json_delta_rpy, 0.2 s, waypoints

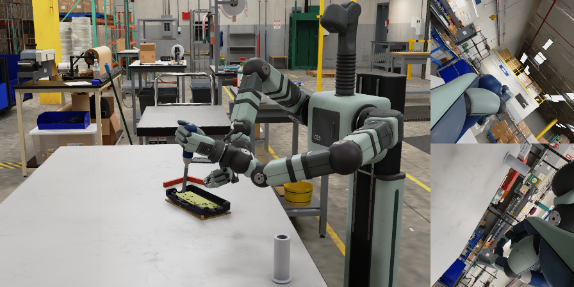R 615 72 149, 94 -6 -35, 7 100 2, 0, tips 15 32 91, 16 42 92, 6 38 53, -8 36 47. L 691 64 331, 39 -81 43, -87 -48 -12, 0, tips 30 -53 86, 16 -30 65, 5 -27 63, -7 -23 59. Base. Camera 1215 1365 589, -43 -88 -22, -90 44 -1

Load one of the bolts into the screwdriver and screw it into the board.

{"right": {"position": {"x": 1.6, "y": 8.1, "z": -1.1}, "rotation": {"roll": -1.0, "pitch": -3.7, "yaw": 4.0}, "thumb": {"thumb_x": 1.8, "thumb_y": 10.1, "thumb_z": -5.1}, "index": {"index_x": 3.0, "index_y": -11.0, "index_z": -8.9}, "middle": {"middle_x": 0.0, "middle_y": 0.1, "middle_z": 0.8}, "ring": {"ring_x": 0.0, "ring_y": 0.0, "ring_z": -0.1}}, "left": {"position": {"x": -0.2, "y": -0.1, "z": 0.4}, "rotation": {"roll": 0.2, "pitch": 0.0, "yaw": 0.0}, "thumb": {"thumb_x": -2.9, "thumb_y": -10.0, "thumb_z": -6.1}, "index": {"index_x": 0.4, "index_y": -7.2, "index_z": -22.7}, "middle": {"middle_x": 0.1, "middle_y": -9.0, "middle_z": -21.0}, "ring": {"ring_x": -1.4, "ring_y": -13.1, "ring_z": -19.9}}, "base": {"forward": 0.1, "left": 0.2, "turn_left": 0.0}}
